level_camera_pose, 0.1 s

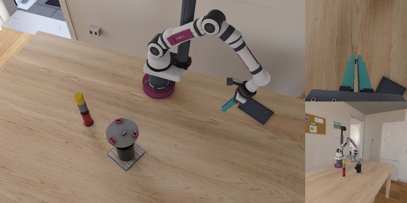R 316 1007 676, -38 92 6, 36 9 93, 6. Camera 1118, 0 82 58, 100 1 0
R579752419462592506536509593006

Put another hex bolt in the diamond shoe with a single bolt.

R567748413452588508537512592000
